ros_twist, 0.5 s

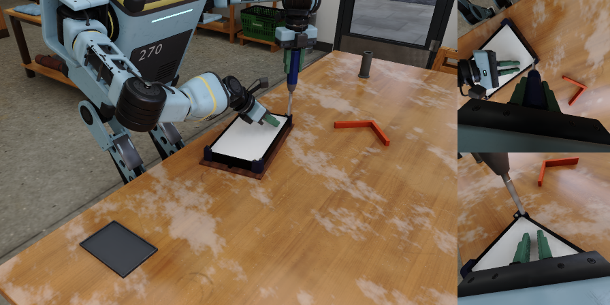R 467 107 48, 38 67 -63, 87 -49 0, 16. L 486 171 207, 0 0 -100, 61 80 0, 29. Base. Camera 1008 -854 645, -50 67 -55, 80 60 0

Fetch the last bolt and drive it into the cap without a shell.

right_twist: {linear: {x: 0.000, y: 0.000, z: 0.000}, angular: {x: 0.00, y: 0.00, z: 0.00}}
right_gripper: {position: 0.016}
left_twist: {linear: {x: -0.001, y: 0.000, z: -0.001}, angular: {x: 0.00, y: 0.00, z: 0.00}}
left_gripper: {position: 0.000}
cmd_vel: {linear: {x: 0.000, y: 0.000}, angular: {z: 0.000}}
